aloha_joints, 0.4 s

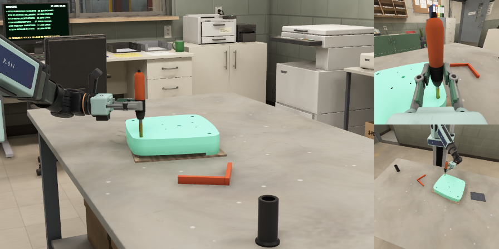R joints -47 62 35 35 -96 -80 -62, 562 222 162, 85 -52 1, -52 -85 0, 30. Torso joints 675. Base. Camera 43 -1250 473, 40 88 -23, 91 -42 -1
[-0.827, 1.091, 0.035, 0.035, -1.682, -1.399, -1.081, 0.31, 0.675, 0.000, 0.000, 0.000]

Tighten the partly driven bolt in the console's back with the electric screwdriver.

[-0.827, 1.088, 0.036, 0.036, -1.677, -1.396, -1.078, 0.21, 0.675, 0.000, 0.000, 0.000]
